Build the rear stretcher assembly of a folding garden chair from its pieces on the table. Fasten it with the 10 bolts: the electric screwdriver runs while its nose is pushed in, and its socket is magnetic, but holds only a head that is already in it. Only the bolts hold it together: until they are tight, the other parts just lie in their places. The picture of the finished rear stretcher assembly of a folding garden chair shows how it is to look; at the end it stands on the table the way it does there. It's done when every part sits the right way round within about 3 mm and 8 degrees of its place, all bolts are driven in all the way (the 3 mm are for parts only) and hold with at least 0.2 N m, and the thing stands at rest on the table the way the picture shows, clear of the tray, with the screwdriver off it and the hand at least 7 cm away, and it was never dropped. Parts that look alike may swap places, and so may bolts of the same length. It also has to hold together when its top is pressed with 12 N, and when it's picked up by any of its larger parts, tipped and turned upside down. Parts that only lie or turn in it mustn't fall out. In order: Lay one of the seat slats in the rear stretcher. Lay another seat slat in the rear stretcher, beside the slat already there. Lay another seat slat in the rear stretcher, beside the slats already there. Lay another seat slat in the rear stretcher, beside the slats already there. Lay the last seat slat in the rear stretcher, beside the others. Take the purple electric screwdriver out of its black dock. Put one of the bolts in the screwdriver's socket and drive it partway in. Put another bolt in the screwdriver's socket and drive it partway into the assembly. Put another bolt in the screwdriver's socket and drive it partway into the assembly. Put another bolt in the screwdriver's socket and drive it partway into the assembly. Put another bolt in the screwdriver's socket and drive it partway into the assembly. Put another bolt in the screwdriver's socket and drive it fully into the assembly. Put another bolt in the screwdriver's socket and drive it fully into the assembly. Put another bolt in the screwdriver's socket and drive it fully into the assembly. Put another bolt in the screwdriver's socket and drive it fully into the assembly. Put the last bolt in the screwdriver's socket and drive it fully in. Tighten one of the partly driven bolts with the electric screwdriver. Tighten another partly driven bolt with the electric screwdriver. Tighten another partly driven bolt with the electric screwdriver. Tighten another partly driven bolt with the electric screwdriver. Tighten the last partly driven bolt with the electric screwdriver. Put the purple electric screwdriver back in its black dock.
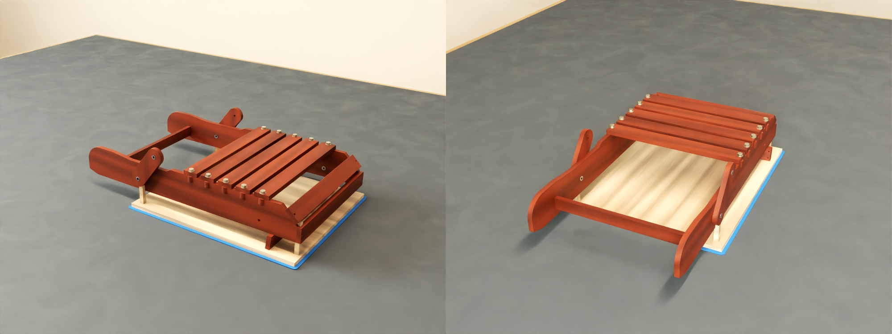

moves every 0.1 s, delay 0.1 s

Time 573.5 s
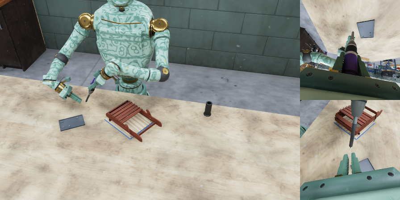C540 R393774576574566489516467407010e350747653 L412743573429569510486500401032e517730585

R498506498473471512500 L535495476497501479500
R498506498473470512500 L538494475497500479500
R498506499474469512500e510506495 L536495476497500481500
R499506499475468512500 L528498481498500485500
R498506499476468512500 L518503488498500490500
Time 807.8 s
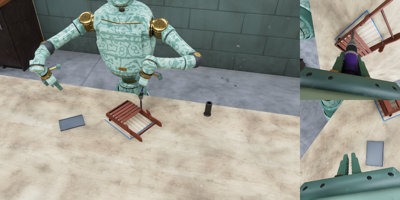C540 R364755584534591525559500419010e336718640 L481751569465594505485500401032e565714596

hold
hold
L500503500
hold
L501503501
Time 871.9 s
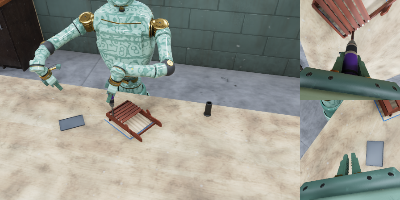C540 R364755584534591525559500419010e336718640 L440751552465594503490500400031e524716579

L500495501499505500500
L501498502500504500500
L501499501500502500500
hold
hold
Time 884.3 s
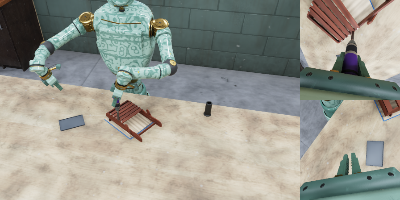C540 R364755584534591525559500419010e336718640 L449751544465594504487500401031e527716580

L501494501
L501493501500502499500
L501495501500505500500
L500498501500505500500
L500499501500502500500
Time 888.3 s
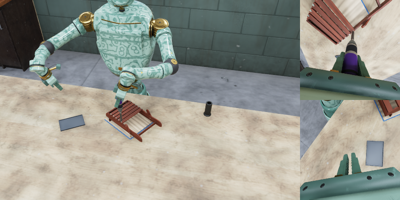C540 R364755584534591525559500419010e336718640 L453749540465594505485500401031e529714579

L500502500
L500501500
L500500500
L500500500
L501500500
L502500501
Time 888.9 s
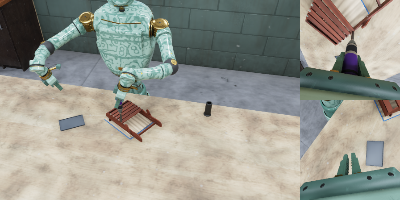C540 R364755584534591525559500419010e336718640 L453751540465594505485500401031e528715580

L501500502
L500500502
L499500501
L499501500
L500505500
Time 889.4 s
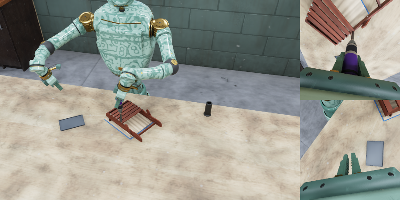C540 R364755584534591525559500419010e336718640 L453751540465593505485499401031e529715580

L501508501
hold
hold
hold
hold
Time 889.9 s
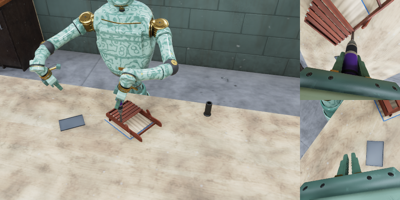C540 R364755584534591525559500419010e336718640 L453752540465593505486500401031e529716580

hold
L500502501
L500500501
L500499501
L500503501
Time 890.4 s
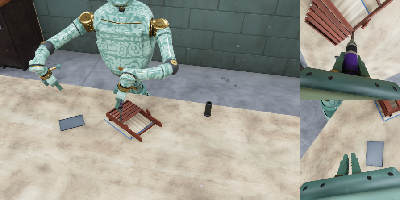C540 R364755584534591525559500419010e336718640 L453752540465594505486500401031e529715580

L500506501
hold
L500503501
L500500501
L500497501
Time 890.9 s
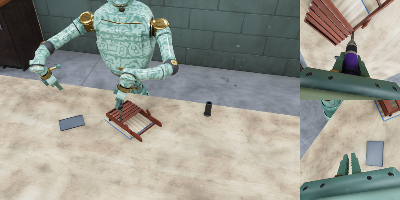C540 R364755584534591525559500419010e336718640 L453752540465594505486500401031e529716580

L500498501500497500500
L500498500500495500500
L500496500
L500494501
L500493501500503500500
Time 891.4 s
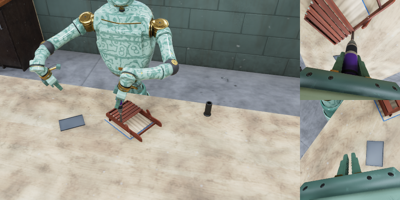C540 R364755584534591525559500419010e336718640 L453751540465594503490500401031e529715580

L501496501500505500500
hold
L500499501
hold
hold
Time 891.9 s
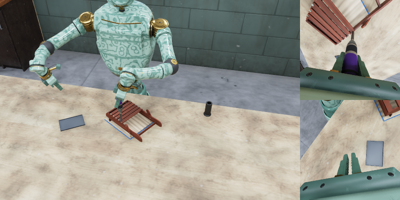C540 R364755584534591525559500419010e336718640 L453750540465594505486500401031e529714580

hold
hold
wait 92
L501497501
L503488501
L506478502500499500500
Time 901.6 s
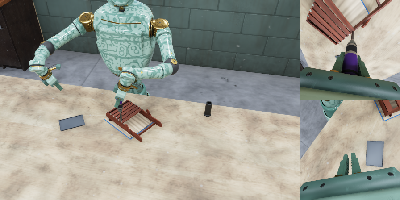C540 R364755584534591525559500419010e336718640 L453749540465594505486500401031e529714579

L521481506500496499500
L537490510500493499500
L547495512501491499500
L551497512501490499500
L552497513501490499500
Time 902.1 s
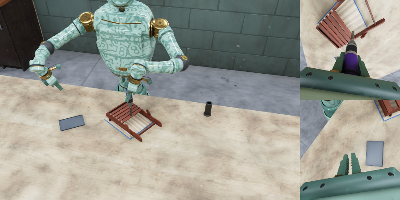C540 R364755584534591525559500419010e336718640 L470742544466594501497500400031e543710582

L552497514501490499500
L552497514501490498500
L552497512500490498500
L551498512500490499500
L551499513501490500500
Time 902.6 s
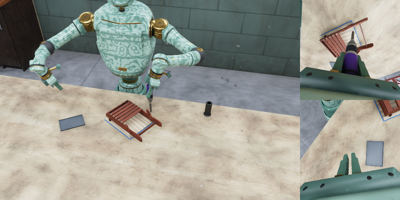C540 R364755584534591525559500419010e336718640 L498741550468595494516499401031e568707596

L551499513501490500500
L552499513500490499500
L551498513500490499500
L551498513500490499500
L550498513500490500500
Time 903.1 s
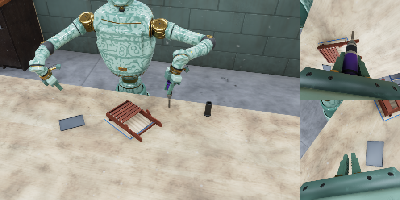C540 R364755584534591525559500419010e336718640 L525741557470595488535500406031e585698618

L550497513500490500500
L550497514500489500500
L550498514500489500500
L551499513500490500500
L551499511500490500500
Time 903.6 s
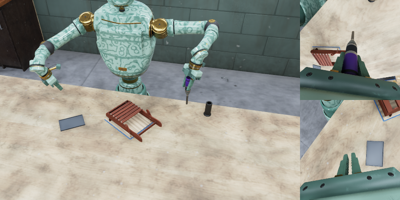C540 R364755584534591525559500419010e336718640 L553741564472594482553500415031e593684640

L551498511500490500500
L551497511499490500500
L549497511499490500500
L546498512499491500500
L537498509500493500500
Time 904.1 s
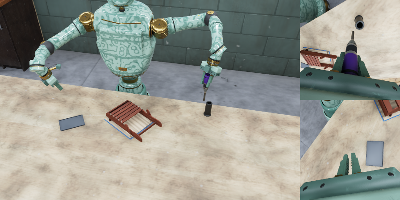C540 R364755584534591525559500419010e336718640 L580740570475594476568500426031e593676654

L527497507500494500500
L514498504
hold
L500499501500500500500
hold
hold
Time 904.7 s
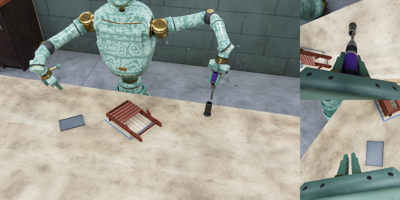C540 R364755584534591525559500419010e336718640 L590740573476594474573500431031e592675657

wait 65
L499499500
L495503495
L492510490
L493520493
L497528498
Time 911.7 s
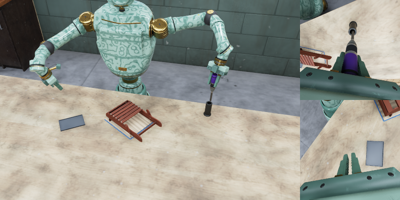C540 R364755584534591525559500419010e336718640 L588742570476594474572500431031e593676655

L499532502
L500533502
L500526502
L500517502500500500500
L500511502
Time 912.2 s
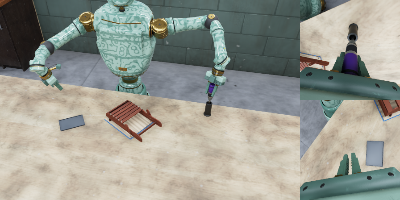C540 R364755584534591525559500419010e336718640 L587759570476593474572500431031e593680651

L500509501
L500505500
hold
hold
hold
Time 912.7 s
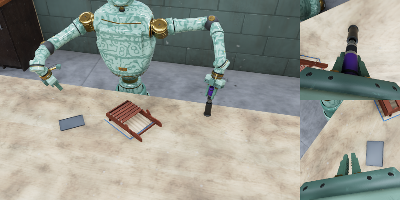C540 R364755584534591525559500419010e336718640 L587763570476593474572500431031e594681649

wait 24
L500500501
L500501501
L501503501
L500504500
L500504500
L500504501
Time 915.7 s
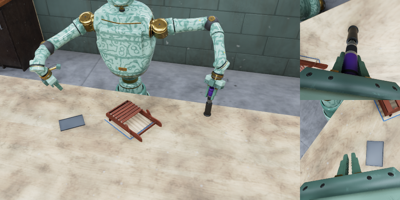C540 R364755584534591525559500419010e336718640 L587765570475593474572500431031e594681649

L500503501
L500502501
L500502501
L500502501
hold
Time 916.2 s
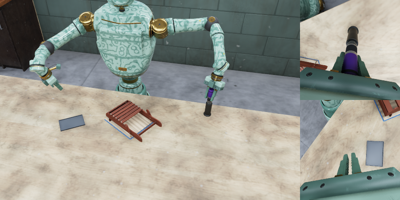C540 R364755584534591525559500419010e336718640 L587767570476593474572500431031e594682648

hold
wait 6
L500503500500500500533
hold
L500501500
hold
